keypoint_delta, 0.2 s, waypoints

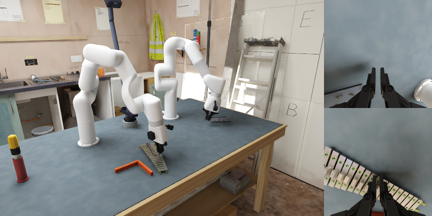R -22 564 1036, 10 99 11, 70 1 -72, 6. L 315 549 1445, -29 95 -13, -96 -29 2, 10. Camera 613, -1 31 95, 100 2 0

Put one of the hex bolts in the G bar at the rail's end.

R500500500504500496496500504 L507499535532513510542505523
